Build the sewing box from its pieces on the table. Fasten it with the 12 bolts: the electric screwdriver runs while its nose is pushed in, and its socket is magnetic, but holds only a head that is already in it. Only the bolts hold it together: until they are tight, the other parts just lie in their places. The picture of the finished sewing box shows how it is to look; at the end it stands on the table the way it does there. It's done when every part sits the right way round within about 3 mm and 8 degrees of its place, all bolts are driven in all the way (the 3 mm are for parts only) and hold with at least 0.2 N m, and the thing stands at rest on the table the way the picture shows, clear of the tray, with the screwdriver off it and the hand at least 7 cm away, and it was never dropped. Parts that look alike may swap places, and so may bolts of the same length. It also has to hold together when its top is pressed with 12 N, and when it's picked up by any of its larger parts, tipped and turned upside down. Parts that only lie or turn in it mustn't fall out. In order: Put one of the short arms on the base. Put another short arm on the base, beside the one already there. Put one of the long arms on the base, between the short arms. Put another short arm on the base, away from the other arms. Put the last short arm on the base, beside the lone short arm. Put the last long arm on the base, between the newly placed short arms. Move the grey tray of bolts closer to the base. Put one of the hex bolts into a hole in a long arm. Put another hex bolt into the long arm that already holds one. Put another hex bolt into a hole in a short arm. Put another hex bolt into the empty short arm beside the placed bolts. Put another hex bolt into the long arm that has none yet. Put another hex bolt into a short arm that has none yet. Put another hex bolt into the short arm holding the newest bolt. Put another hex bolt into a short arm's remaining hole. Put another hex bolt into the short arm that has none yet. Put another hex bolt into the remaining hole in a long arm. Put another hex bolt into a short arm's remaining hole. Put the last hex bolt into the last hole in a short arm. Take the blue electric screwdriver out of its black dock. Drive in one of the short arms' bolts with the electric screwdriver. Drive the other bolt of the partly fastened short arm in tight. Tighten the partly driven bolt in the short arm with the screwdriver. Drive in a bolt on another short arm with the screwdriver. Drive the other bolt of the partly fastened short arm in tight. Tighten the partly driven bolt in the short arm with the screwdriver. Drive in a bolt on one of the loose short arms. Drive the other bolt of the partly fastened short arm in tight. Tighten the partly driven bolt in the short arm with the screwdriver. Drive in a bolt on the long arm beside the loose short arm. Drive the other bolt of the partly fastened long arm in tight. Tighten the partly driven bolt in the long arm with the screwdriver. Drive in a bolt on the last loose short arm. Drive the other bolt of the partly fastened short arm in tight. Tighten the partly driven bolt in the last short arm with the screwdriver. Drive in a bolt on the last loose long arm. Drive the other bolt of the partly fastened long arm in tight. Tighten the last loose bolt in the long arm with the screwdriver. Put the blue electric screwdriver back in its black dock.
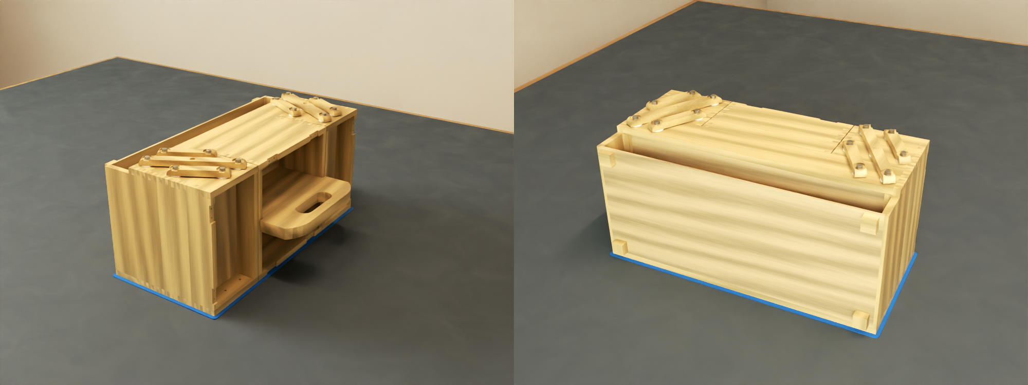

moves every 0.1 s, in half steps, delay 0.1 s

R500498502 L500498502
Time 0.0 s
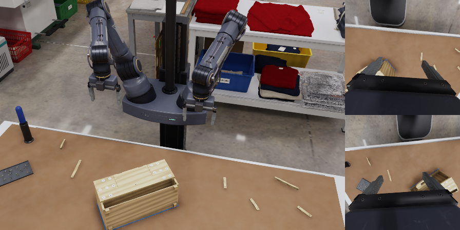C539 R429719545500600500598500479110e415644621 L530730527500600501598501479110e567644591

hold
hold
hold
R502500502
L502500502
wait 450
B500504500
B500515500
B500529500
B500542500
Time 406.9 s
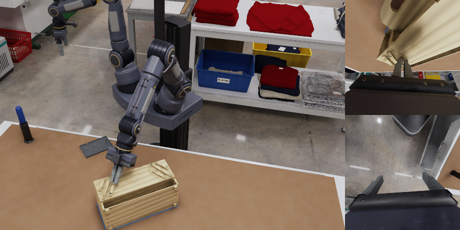C539 R350722672500600500507500400110e424640669 L446757464474583451588500453006e490656544

L502504502
hold
hold
hold
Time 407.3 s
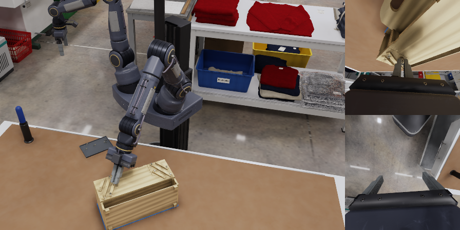C539 R350722673500600500507500400110e424640669 L446757464473583450588500453006e490656544

hold
hold
hold
L502502502
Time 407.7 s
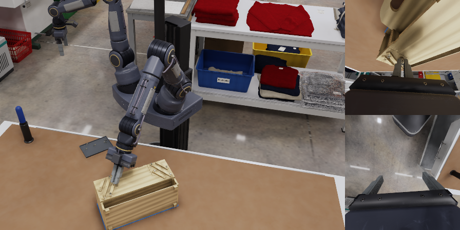C539 R350722673500600500507500400110e424640669 L446757464473583450588500453006e490656544

L501500504
hold
L501500504
hold
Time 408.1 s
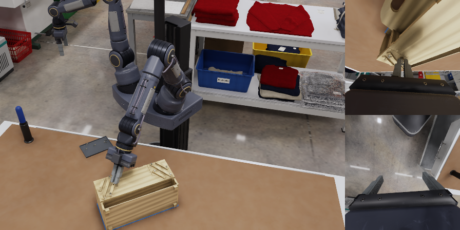C539 R350722672500600500507500400110e424640669 L446757464474583451588500453006e490656544

L500498502
L500498502
hold
L502500502
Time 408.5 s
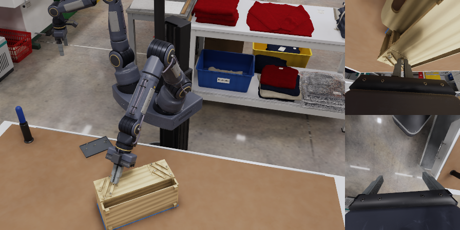C539 R350722672500600500507500400110e424640669 L445758464474583451588500453006e490656544

hold
hold
hold
hold
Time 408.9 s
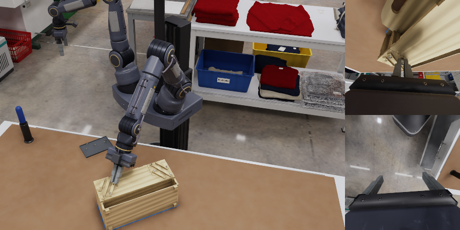C539 R350722672500600500507500400110e424640669 L445758465474583451588500453006e490656544

hold
L502498500
hold
hold
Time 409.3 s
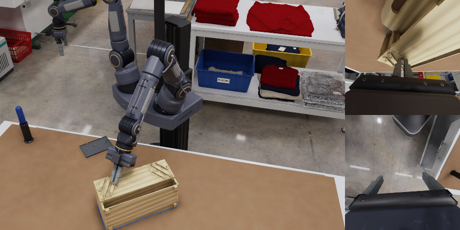C539 R350722672500600500507500400110e424640669 L445758464474583451588500453006e490656544

L500498500
hold
hold
hold
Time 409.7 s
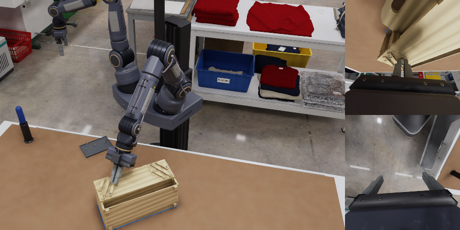C539 R350722672500600500507500400110e424640669 L445758464474583451588500453006e490656544

hold
hold
hold
hold
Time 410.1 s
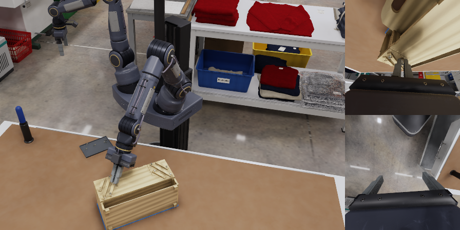C539 R350722672500600500507500400110e424640669 L445758464474583451588500453006e490656544

hold
hold
hold
hold
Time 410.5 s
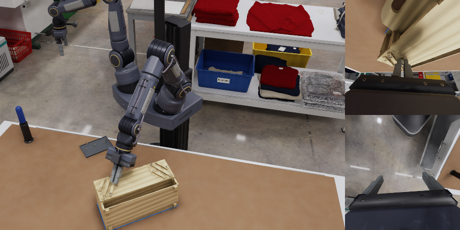C539 R350722672500600500507500400110e424640669 L445758464474583451588500453006e490656544

L504496501
L504492503
L502488502
L500486502
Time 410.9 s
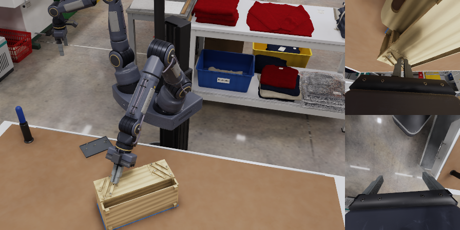C539 R350722672500600500507500400110e424640669 L446757464474583451588500453006e490656545

L502488500
hold
L502496500
hold
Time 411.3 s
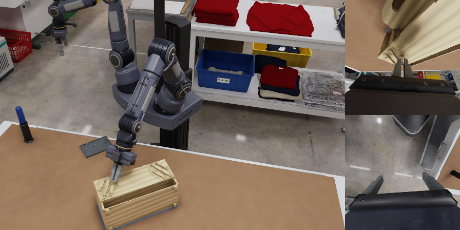C539 R350722672500600500507500400110e424640669 L446755464474583451588500453006e491655545

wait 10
L500500500
L500502500
L500504500
L500508500
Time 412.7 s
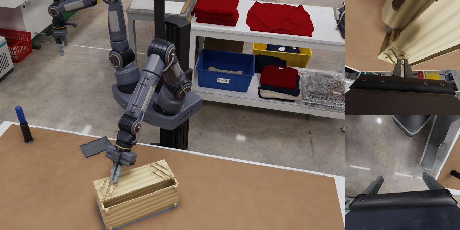C539 R350722672500600500507500400110e424640669 L445756464474583451588500453006e490655545

L500510500
L500508500
L502506500
L502504500
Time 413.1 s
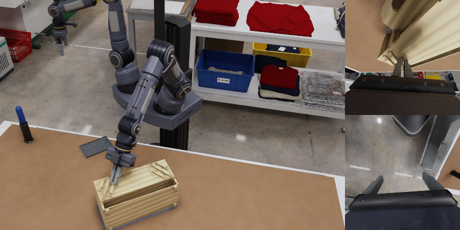C539 R350722672500600500507500400110e424640669 L445757464473583451588500453006e489656544

L504506501
hold
hold
L502506500
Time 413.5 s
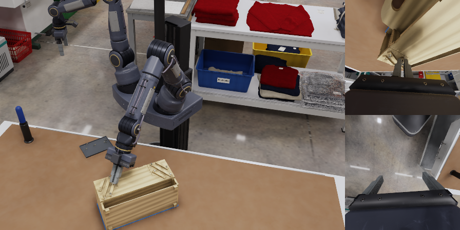C539 R350722673500600500507500400110e424639669 L445757464473583451588500453006e490656544

hold
hold
hold
L504506501
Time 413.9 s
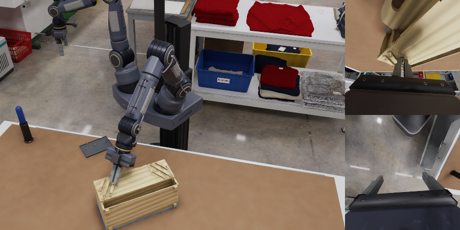C539 R350722673500600500507500400110e424640669 L445757464473583451588500453006e489656544

L504504503
L506502503
hold
L507502505
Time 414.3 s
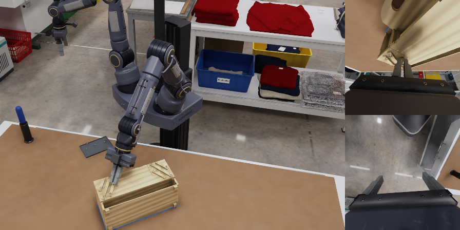C539 R350722672500600500507500400110e424640669 L445757464473583451588500453006e490656544

hold
L505502505
hold
hold
